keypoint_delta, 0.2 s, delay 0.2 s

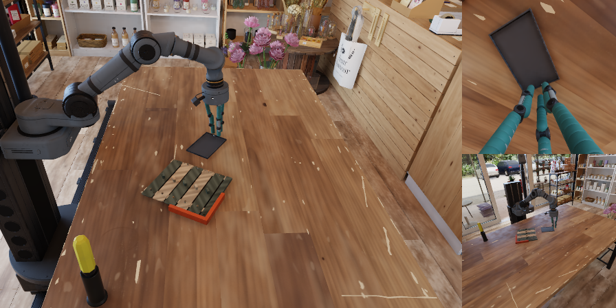R -6 770 1180, 8 100 -1, -98 9 19, 21. Base. Camera 802, 4 60 80, 100 -6 0

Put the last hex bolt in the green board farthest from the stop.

R500508500500499499500499499 B500500500
